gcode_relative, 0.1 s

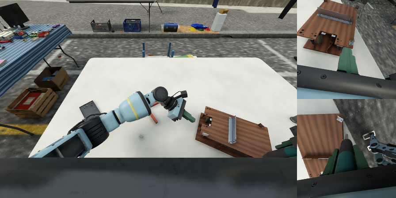R 231 -458 217, -1 -4 -100, -97 26 0, 32. L 399 -215 139, -36 -81 -47, -91 41 0, 0. Base. Camera 154 0 612, 62 0 -78, 0 -100 0

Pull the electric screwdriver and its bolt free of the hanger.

T1 G91 G1 X4.2 Y-2.6 Z-0.4 A0.0 B0.0 C1.0 S0.4
T2 G91 G1 X0.0 Y0.0 Z0.0 A0.0 B0.0 C0.0 S0.1
